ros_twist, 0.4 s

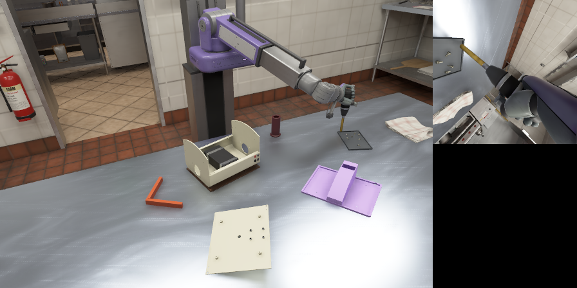R 648 408 159, 39 90 -20, -90 34 -26, 0, tips 36 65 102, 19 32 76, 5 29 74, -8 26 68, -19 29 65. Base. Camera 1534 -532 711, -80 26 -53, 35 94 -6

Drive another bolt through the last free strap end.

twist: {linear: {x: 0.004, y: 0.062, z: 0.077}, angular: {x: -0.26, y: -0.58, z: 0.17}}
gripper: {position: 0.000}
thumb: {thumb_x: 0.000, thumb_y: 0.000, thumb_z: 0.000}
index: {index_x: -0.003, index_y: 0.001, index_z: 0.000}
middle: {middle_x: 0.000, middle_y: 0.000, middle_z: 0.000}
ring: {ring_x: 0.000, ring_y: 0.000, ring_z: 0.000}
little: {little_x: 0.000, little_y: 0.000, little_z: 0.000}
cmd_vel: {linear: {x: 0.000, y: 0.000}, angular: {z: 0.000}}
